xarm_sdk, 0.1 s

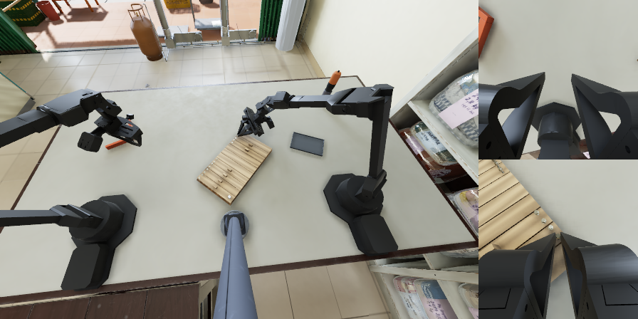R 398 -59 32, -14 65 -75, 98 21 0, 6. L 302 342 149, 1 0 -100, -48 -88 -1, 34. Head -6 60. Camera -94 -7 652, 50 -5 -87, -10 -100 0
right.set_servo_cartesian([398.3, -58.9, 32.5, -179.7, -41.4, 101.7])
right.set_gripper_position(78)
left.set_servo_cartesian([302.3, 341.6, 149.5, -179.6, -0.4, -28.9])
left.set_gripper_position(434)
head.move(-5.6, 60.0)

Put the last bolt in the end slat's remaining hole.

right.set_servo_cartesian([398.1, -58.8, 32.3, -179.6, -41.4, 101.6])
right.set_gripper_position(24)
left.set_servo_cartesian([302.3, 341.5, 149.2, -179.6, -0.4, -29.0])
left.set_gripper_position(430)
